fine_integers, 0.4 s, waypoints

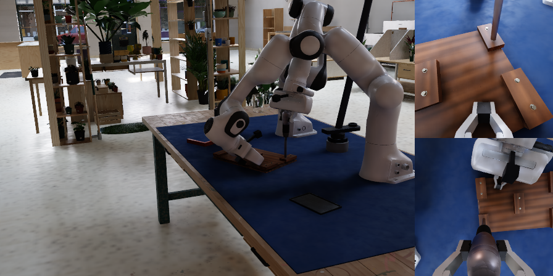R 311 76 199, 34 12 -93, 34 -94 0, 34. L 447 69 30, -77 -7 -64, -10 100 0, 0. Camera 1181 1678 610, -30 -92 -26, -95 32 -3
31095,7560,19863,-29792,-5279,-5628,3419,44663,6872,3023,1085,-22624,518,0

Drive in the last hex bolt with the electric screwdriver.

31078,7583,19455,-29789,-5277,-5626,0,44495,6918,2623,1057,-22615,521,21
